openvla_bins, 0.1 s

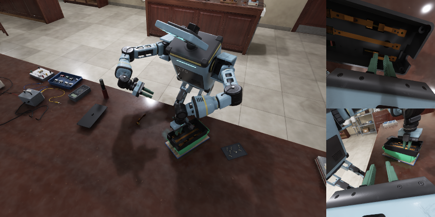R -83 -96 1157, 90 41 14, -21 70 -68, 30. L 100 159 1106, -1 69 72, -82 41 -40, 17. Base. Camera 1009, 1 -70 -72

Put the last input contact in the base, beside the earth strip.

128 128 128 128 128 128 69 128 130 130 128 128 128 0 128 128 128
